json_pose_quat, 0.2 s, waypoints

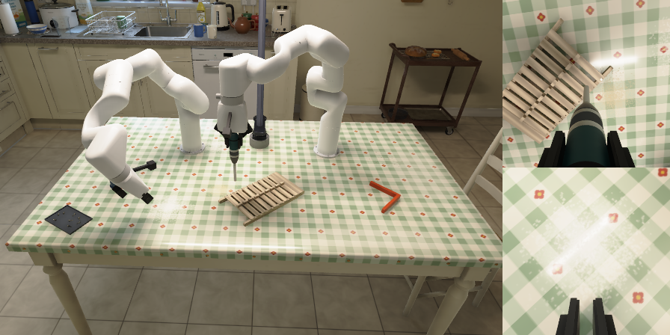R 562 -401 103, -33 30 -90, 68 73 0, 11. L 458 -86 281, 0 1 -100, -12 -99 -1, 34. Camera 1507 12 891, -82 -3 -57, -4 100 1
{"right": {"position": [0.562, -0.401, 0.103], "rotation": [0.213, -0.358, -0.905, -0.082], "gripper": 0.011}, "left": {"position": [0.458, -0.086, 0.281], "rotation": [0.004, -0.998, 0.061, -0.001], "gripper": 0.034}}

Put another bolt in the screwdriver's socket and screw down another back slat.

{"right": {"position": [0.574, -0.450, 0.103], "rotation": [0.166, -0.382, -0.907, -0.069]}, "left": {"position": [0.460, -0.084, 0.271], "rotation": [0.004, -0.992, 0.127, -0.001], "gripper": 0.000}}
